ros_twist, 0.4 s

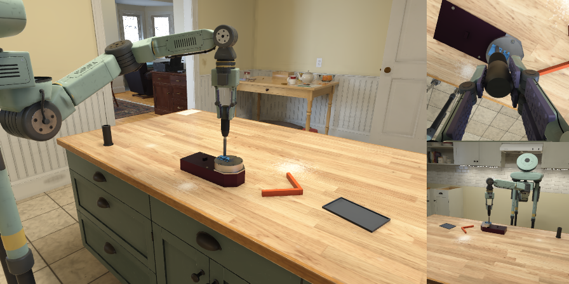R 741 -240 998, 0 0 -100, 47 -88 0, 29. Base. Camera 12 -884 1222, 68 66 -32, 69 -72 -1

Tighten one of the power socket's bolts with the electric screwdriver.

twist: {linear: {x: 0.001, y: 0.000, z: 0.005}, angular: {x: 0.00, y: 0.00, z: 0.00}}
gripper: {position: 0.000}
cmd_vel: {linear: {x: 0.000, y: 0.000}, angular: {z: 0.000}}
